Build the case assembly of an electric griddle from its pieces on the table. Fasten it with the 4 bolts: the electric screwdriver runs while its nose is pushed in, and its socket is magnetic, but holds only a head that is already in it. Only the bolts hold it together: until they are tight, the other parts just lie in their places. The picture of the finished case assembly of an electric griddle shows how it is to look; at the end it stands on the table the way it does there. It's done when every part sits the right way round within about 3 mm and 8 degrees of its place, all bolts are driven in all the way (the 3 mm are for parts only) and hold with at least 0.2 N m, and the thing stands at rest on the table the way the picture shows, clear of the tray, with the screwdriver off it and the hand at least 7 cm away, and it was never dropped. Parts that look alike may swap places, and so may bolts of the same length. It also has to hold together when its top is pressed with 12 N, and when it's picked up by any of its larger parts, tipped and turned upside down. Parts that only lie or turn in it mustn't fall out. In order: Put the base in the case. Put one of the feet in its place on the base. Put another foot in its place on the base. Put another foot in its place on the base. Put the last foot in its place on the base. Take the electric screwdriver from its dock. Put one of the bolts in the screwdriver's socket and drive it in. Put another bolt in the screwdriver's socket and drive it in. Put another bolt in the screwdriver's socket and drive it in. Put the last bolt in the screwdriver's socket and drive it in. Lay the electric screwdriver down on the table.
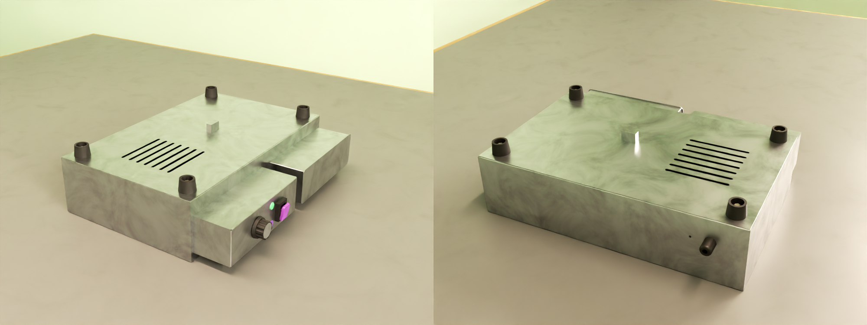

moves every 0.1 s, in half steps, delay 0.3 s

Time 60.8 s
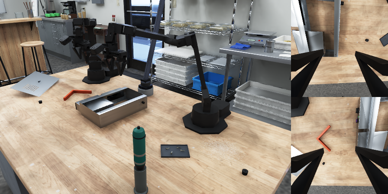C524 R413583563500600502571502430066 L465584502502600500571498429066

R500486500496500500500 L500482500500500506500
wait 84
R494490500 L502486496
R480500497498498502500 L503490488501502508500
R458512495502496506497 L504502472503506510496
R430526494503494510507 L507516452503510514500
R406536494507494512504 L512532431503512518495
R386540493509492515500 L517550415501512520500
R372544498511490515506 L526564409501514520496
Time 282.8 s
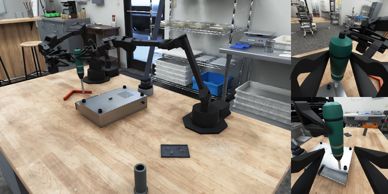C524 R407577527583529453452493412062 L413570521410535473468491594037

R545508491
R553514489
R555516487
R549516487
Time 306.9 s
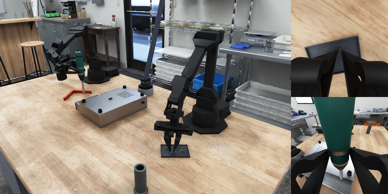C524 R418587524583531454453495412037 L525643433494599489402496521010

hold
hold
hold
hold
hold
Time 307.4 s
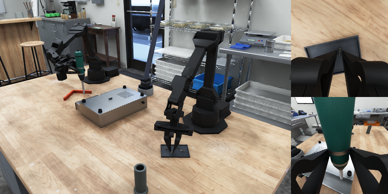C524 R418587524583531454453495412037 L525644434493599489402496521010

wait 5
L498500496
L498502496
L496504494
L496504494
hold
L498500494498500500490
hold
hold
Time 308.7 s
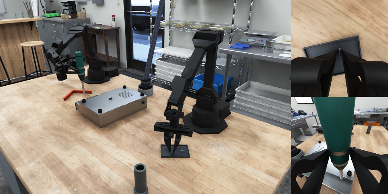C524 R418587524583531454453495412037 L525644433493599490402496521010

L496500496
hold
hold
hold
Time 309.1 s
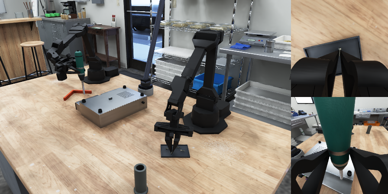C524 R418587524583531454453495412037 L525644433494599489402496521002

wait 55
R508454501490500499500 L494494496498500502500
R516438503488500499500 L493480492496500504500
R530418506488498501500 L487464487494502506500
R548396507 L481448485492504507500
R568370508 L465434478485508509500
R583348511482496501500 L448432469477512513500
R591338518 L424434461469518516500
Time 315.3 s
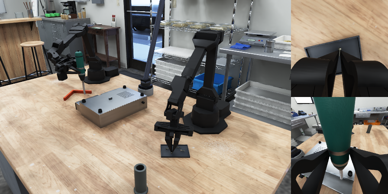C524 R419587524583532454452497412037 L525643433494599489402496521002

R591332526 L401440452461524522500
R584330533482498499500 L381442448456530527500
R578330541482498497500 L367440451452534531500
R571336547480498495500 L364438461454536533500
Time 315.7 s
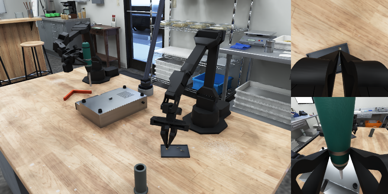C524 R431574524583532455454496411037 L519636430489597481404494528002

R565344550 L361430473456538533500
R555358552482498495500 L365424485458538535500
R543376547482498495500 L366422497462538536500
R530396540 L367422512464538538500
